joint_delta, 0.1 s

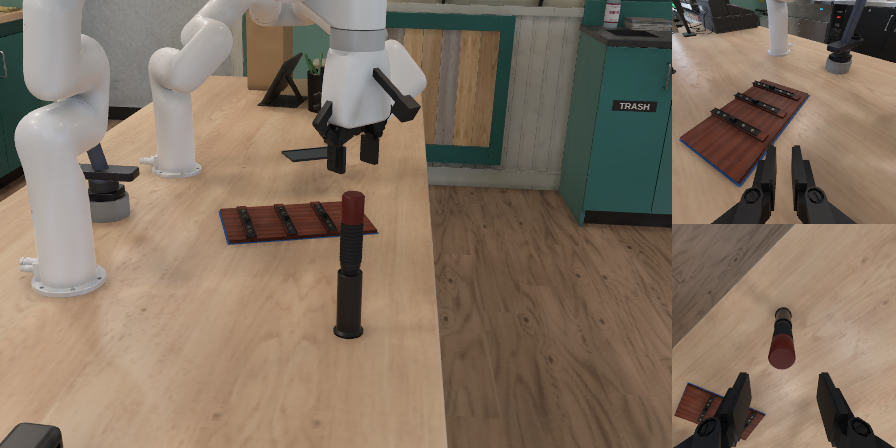R joints -7 8 -6 96 1 76 27, 565 -443 294, -1 0 -100, -64 -77 0, 60. L joints -38 49 38 89 21 99 46, 500 238 147, -60 -72 -36, -77 64 -1, 14. Camera 629 -1479 593, -8 93 -37, 100 9 2

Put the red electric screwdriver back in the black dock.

done
